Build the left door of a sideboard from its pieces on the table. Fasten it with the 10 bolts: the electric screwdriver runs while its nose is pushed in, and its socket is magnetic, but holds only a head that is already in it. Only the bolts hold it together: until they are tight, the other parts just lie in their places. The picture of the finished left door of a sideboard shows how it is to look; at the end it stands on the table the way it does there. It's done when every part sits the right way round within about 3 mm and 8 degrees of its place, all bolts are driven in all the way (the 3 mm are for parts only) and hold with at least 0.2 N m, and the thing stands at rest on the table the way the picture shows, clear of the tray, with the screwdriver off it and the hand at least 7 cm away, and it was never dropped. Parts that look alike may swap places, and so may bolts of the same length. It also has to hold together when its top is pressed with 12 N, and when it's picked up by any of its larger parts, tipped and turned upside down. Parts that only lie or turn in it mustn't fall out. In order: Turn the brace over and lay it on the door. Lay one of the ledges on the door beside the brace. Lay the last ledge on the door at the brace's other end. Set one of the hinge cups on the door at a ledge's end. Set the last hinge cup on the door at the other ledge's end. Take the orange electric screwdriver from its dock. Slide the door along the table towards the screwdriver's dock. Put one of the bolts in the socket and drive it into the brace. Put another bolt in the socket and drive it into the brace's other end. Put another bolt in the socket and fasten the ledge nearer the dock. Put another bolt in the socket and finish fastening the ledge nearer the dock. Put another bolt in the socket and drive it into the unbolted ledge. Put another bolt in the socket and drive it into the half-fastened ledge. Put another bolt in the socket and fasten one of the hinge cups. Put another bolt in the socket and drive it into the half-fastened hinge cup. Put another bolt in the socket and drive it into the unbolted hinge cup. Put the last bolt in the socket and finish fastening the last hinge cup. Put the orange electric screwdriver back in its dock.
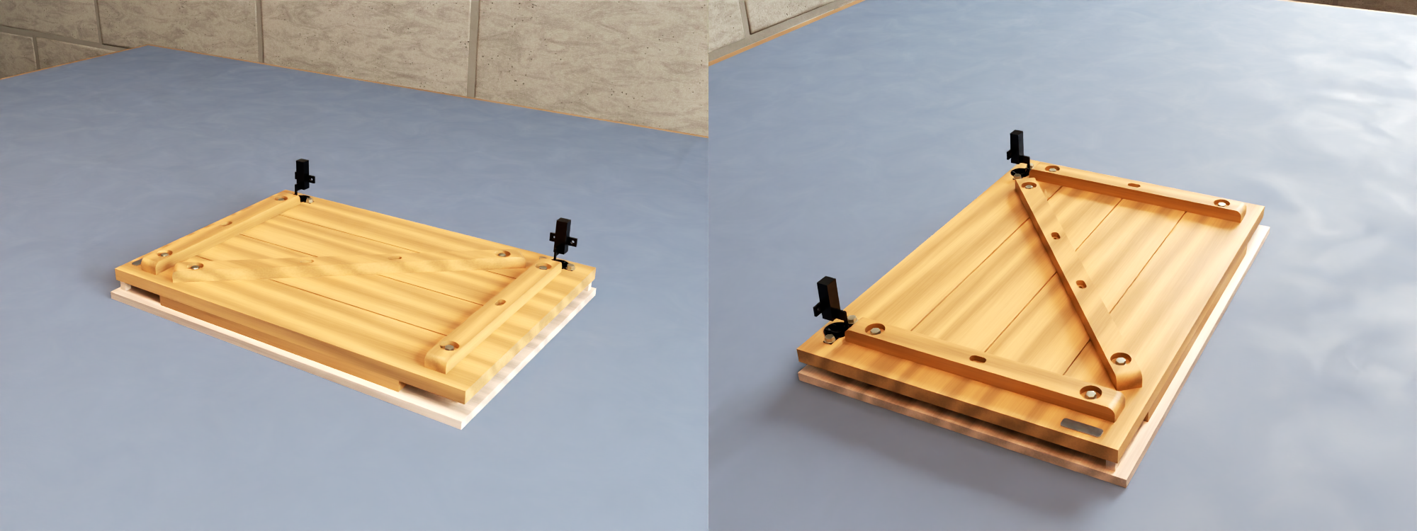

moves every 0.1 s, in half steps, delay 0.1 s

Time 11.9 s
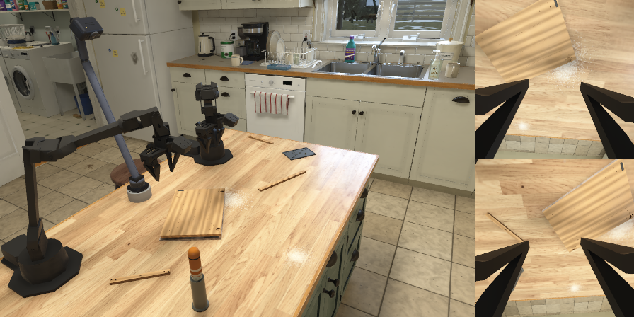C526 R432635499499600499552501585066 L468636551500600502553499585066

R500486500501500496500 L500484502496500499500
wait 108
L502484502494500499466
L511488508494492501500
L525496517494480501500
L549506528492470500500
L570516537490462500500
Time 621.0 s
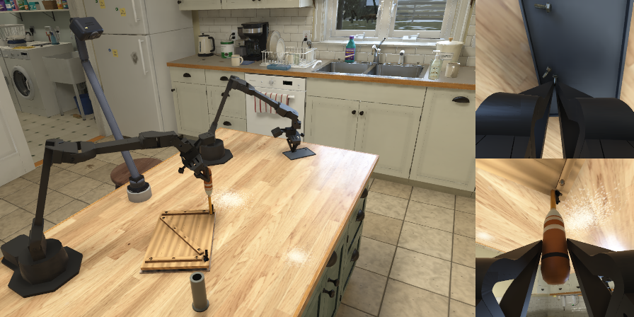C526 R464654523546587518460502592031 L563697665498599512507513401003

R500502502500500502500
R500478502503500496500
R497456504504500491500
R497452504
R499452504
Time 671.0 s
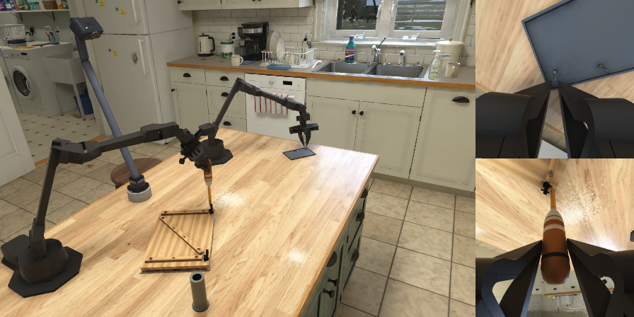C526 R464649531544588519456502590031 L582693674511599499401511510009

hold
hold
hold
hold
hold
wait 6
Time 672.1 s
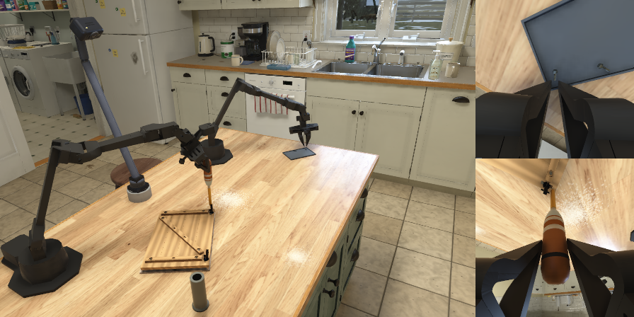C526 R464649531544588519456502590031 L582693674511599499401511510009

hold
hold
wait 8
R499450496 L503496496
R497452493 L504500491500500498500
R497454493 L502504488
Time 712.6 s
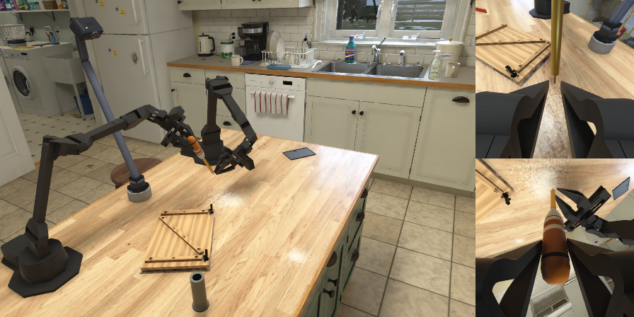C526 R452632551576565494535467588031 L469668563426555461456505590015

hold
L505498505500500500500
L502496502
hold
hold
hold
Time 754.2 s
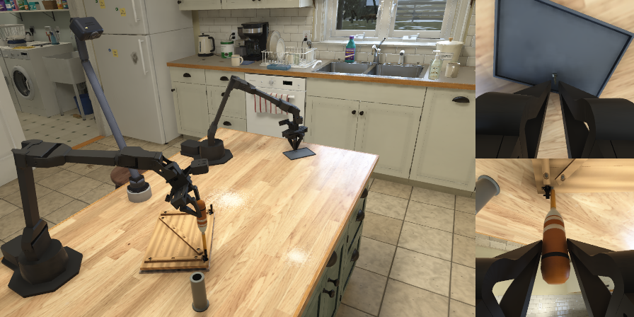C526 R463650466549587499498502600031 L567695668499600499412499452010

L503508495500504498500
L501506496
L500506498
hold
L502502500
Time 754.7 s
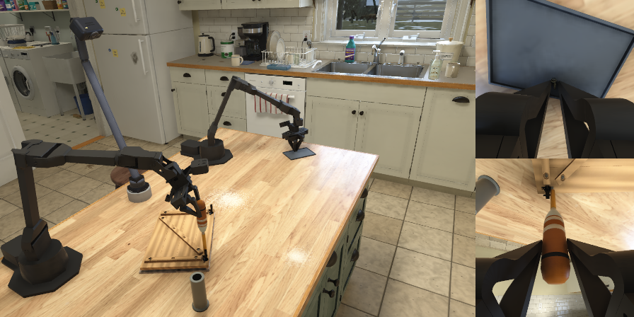C526 R463650466549587499498502600031 L567697667499600499411499454009

L502500500500502498497
hold
L500500498
L500500498500500500497
hold
hold
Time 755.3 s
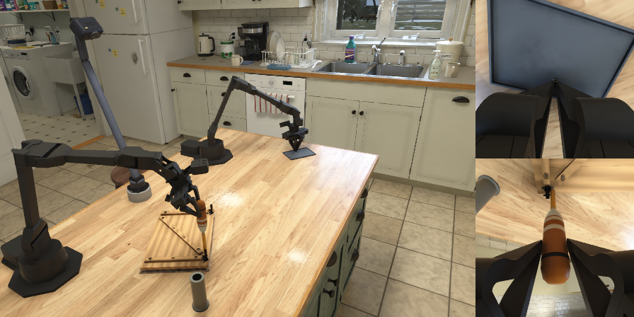C526 R463650466549587499498502600031 L567697668500600499411499454002

hold
hold
L500500498500500500507
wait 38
R504456501 L500494498500500498500
R502440500 L507466497499504496500
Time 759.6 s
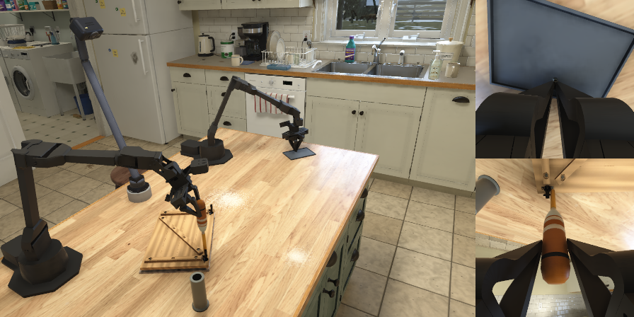C526 R463650466549587499497502600031 L567697668500600499411499454003

R502418500 L506440491495508493500
R500392502498498487500 L482434476489516496500
R496376509499496485500 L462434456480522496500
R489372534500490482500 L438450422477530501500
R485378564499484477500 L422464392476536505500
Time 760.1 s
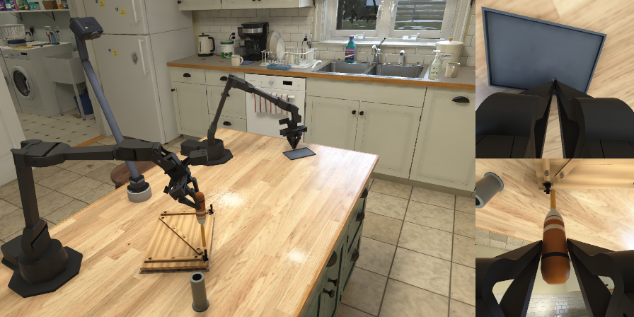C526 R463640467549587500496503600031 L561691662497600490406494465003

R481404592499480475500 L413468378476538505500
R482426611499476473500 L406468381474538505500
R482440617501478474500 L404468391474534505500
R484448617501478474500 L407468397474532505500
R482448617501478474500 L407470397476532507500
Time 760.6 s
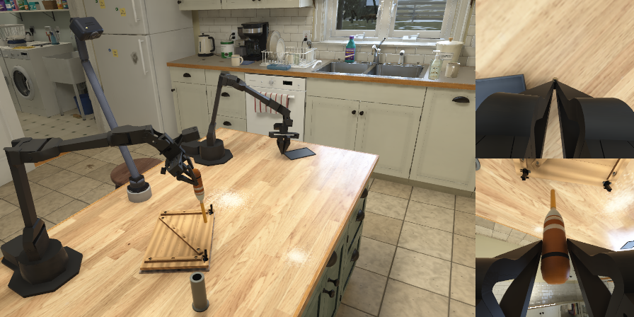C526 R460633488558581507482504598031 L543689639486596476402484493003

R482446617503476474500 L403470395476532507500
R478446618506476473500 L403470395476532509500
R478452618505476475500 L403468395474532509500
R482466621505476476500 L405470395474532509500
R487478624504476478500 L405470397474532509500
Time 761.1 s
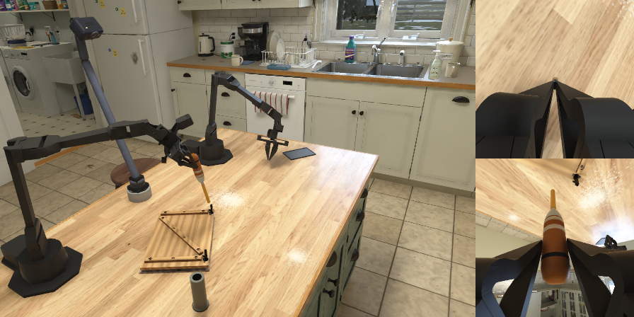C526 R457631512565574518467506594031 L523686618471589466405476519003

R493474627506474479500 L403468397474530509500
R496472628507474477500 L401466396473530511500
R499464626509476477500 L398474398475530513500
R498458620511476476500 L400482400476530516500
R499466606509476477500 L405480395474530515500
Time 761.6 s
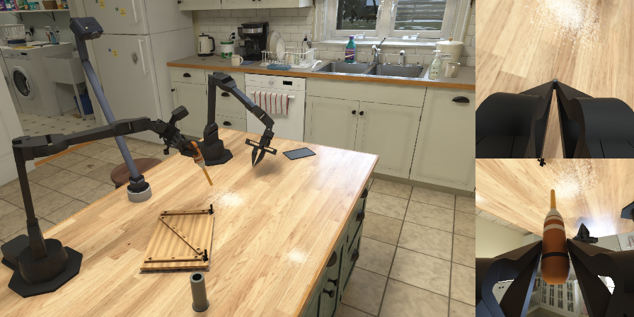C526 R455630537568566532452508587031 L504682598455580460414473543003

R499476587506478479500 L410478390474528515500
R495488566508482483500 L413474388475528513500
R492496547509486487500 L413472386475526513500
R492498531508488491500 L408472389474528515500
R492498519 L405472393474526515500
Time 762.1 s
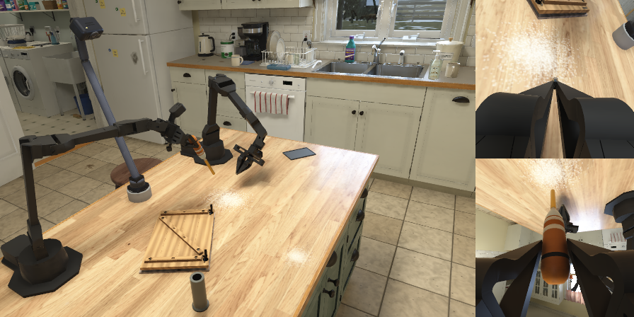C526 R453632550568560542441509581031 L485679577439568459427473563003

R496490511 L411468404474526515500
R498484510503498495500 L420462420476522516500
L439450441479516512500
R500480508503498495500 L458442457482510507500
R501478506505498495500 L475450470
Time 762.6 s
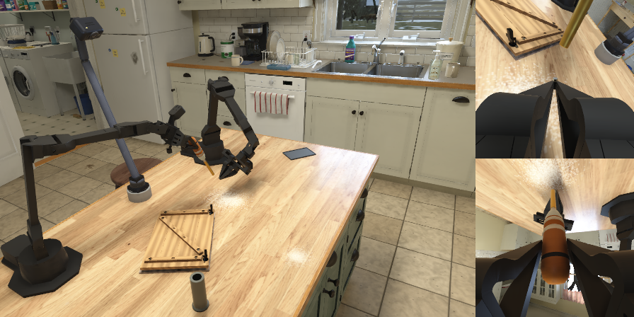C526 R453634552567560543440510579031 L469674563427556461440476576003

L486458479
hold
L497466487
R502470502
R502466502506500493500 L498466489
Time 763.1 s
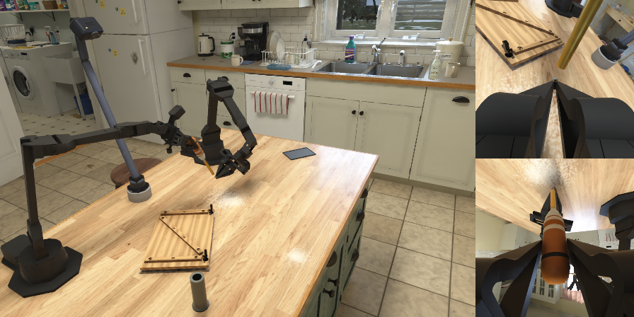C526 R452634552567560544440509579031 L467672561426555461441476577003

hold
R502464502 L500468490
hold
hold
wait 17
L500472492493500496490
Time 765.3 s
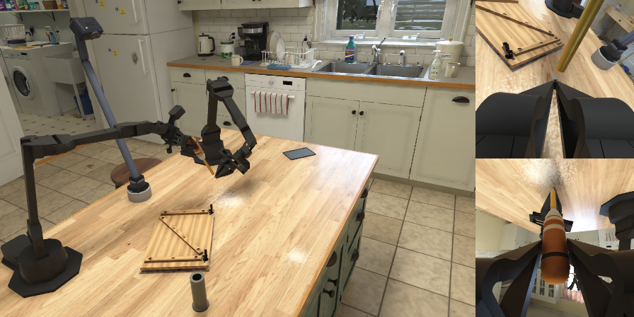C526 R452634552567560544440509579031 L467672561426555461441476577003

L500470490
L498466489
L498464487
L498462487
hold
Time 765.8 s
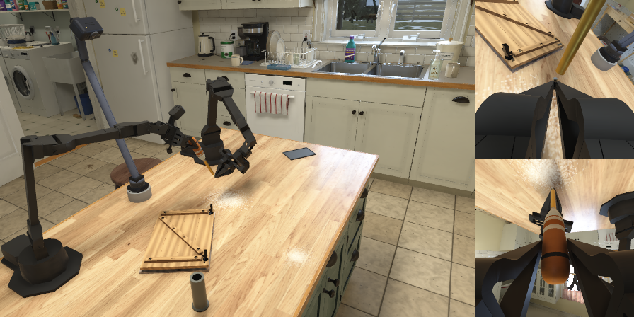C526 R452634552567560544440509579031 L467671560426555461441476577002

L500464490
L500464490
hold
L498468491
L498468491
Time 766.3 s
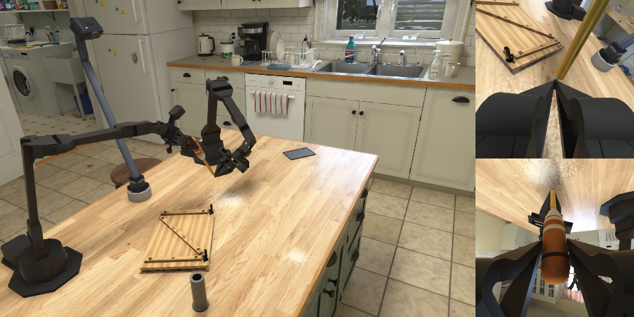C526 R452634552567560544440509579031 L467670560426555461441476577002

hold
L500466492
L500466492
L498466491
R502466500 L498466491
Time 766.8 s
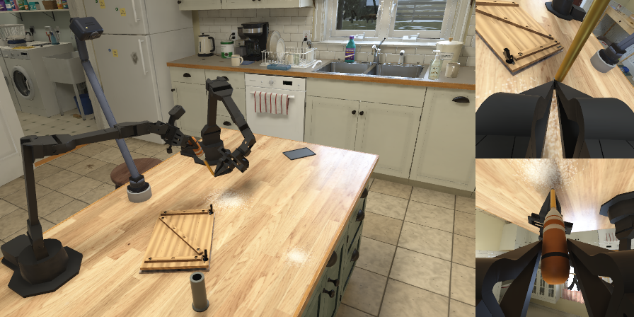C526 R452634552567560544440509579031 L466669559427555461441476577002

L496466491
R503466496
R505466495 L494466491
R506466491 L492466488
R506466489 L490468488
R507466487 L490466488485506495500
R507466487 L488466487475512491500
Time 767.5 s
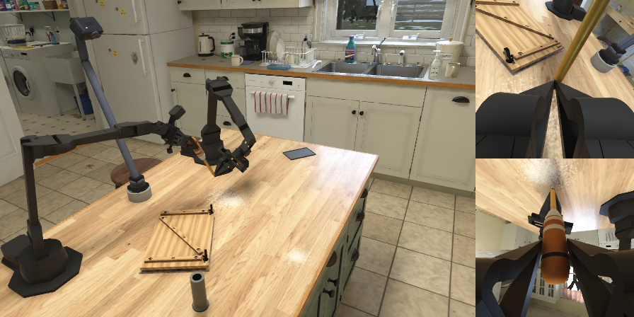C526 R453634552567560545439509579031 L466669559427556461440475576002

R507466487 L488466489468518485500
L488464489463522482500
R504466489 L487462491461524482500
R502466492 L489460492462524484500
R501466494 L489460492468520485500
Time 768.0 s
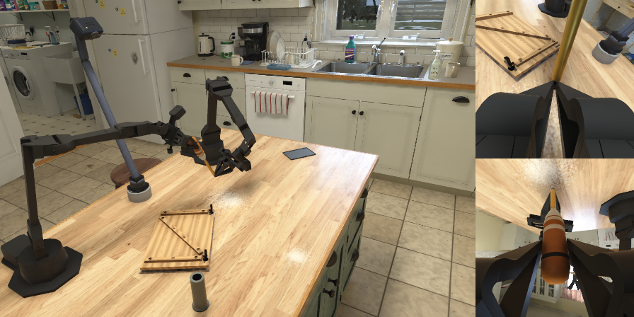C526 R453634552567559545439508579031 L467669559427556461449495586002

R500466498 L491460494473514490500
L491460492
L491460492485506495500
hold
hold
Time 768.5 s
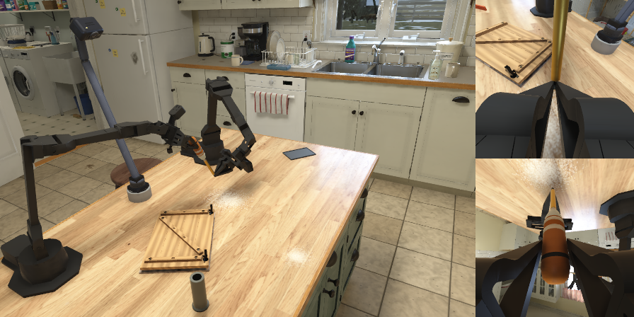C526 R453633552567559545440508579031 L467669559427556461456505590002

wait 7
R503474496503504495500 L492462490
R503486496505510497500 L494464489490502498500
R502490498508520500500
R504484501512528500500
R506480501516536501500 L495466487
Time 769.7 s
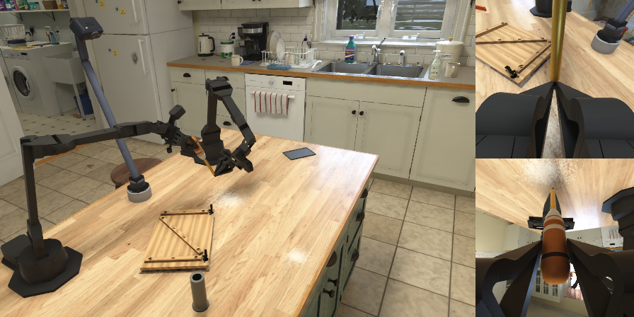C526 R453633552570559541446505584031 L467669559427556461456505590002

R505478503516538501500
R504478503516540501500
R504478503516540501500 L494466489492500498500
R502480502516540501500
R502480502518540504500
